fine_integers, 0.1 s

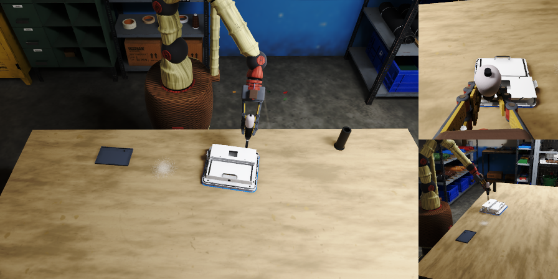R 459 331 920, 65 -9 -76, -12 -99 2, 29. Base. Camera 1373 171 1893, -66 0 -75, 0 100 0
45935,33064,92014,28860,-1614,10734,2923,0,0,0

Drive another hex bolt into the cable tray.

45913,33048,91693,28853,-1733,10677,0,1,3,0
